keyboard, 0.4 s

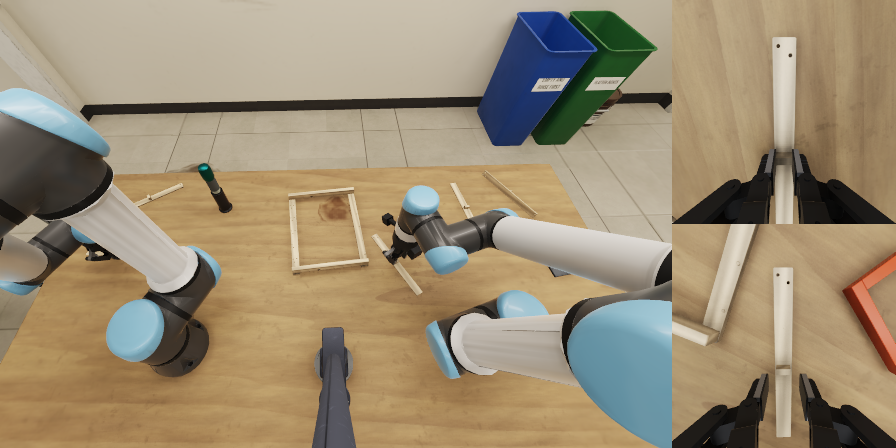R 193 794 386, 1 100 0, 86 0 52, 34. L -698 817 413, 1 100 0, -12 0 -99, 17. Camera 850, 0 85 53, 100 0 0

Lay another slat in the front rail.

R> a1 f19 L> x17
